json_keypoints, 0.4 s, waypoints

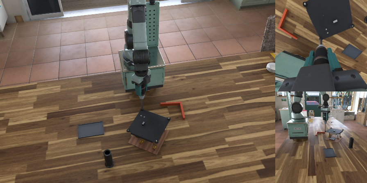R 305 -56 258, 1 0 -100, 64 -77 1, 38. Camera 1272 -223 1213, -71 11 -70, 18 98 -3
{"arm": {"points": [304.7, -55.7, 378.0, 286.9, -33.9, 257.8, 323.8, -78.0, 258.1]}}

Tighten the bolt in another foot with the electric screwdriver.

{"arm": {"points": [304.2, -56.0, 375.1, 298.7, -48.4, 255.1, 311.5, -63.8, 255.2]}}
